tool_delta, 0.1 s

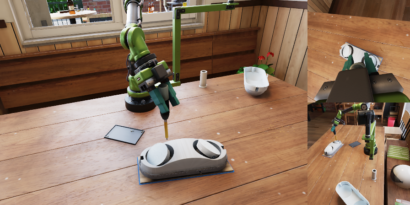R 31 306 532, 45 81 -38, -74 10 -67, 35. Camera 556, -2 49 87, 100 5 0

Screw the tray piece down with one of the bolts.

R494492514501504488465
